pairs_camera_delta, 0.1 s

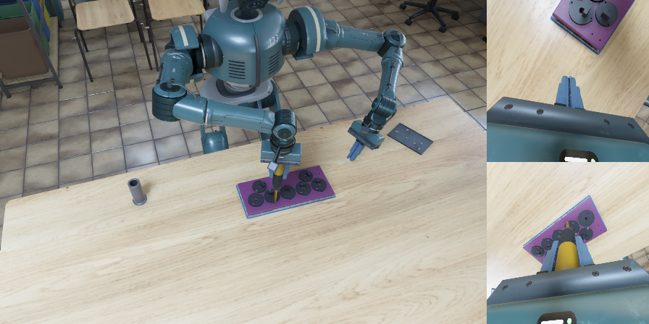R 105 35 1089, 0 64 77, -99 -9 7, 30. L 386 -19 1285, -34 78 53, -61 -61 50, 2. Base. Camera 1031, 1 -64 -77

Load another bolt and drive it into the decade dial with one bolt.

R: position x=+0 y=+4 z=+3 rotation rx=-0.1 ry=+0.5 rz=+0.3 grip=-30 | L: position x=+0 y=+1 z=+0 grip=-2 | base forward=+0 left=+0 turn_left=+0.0
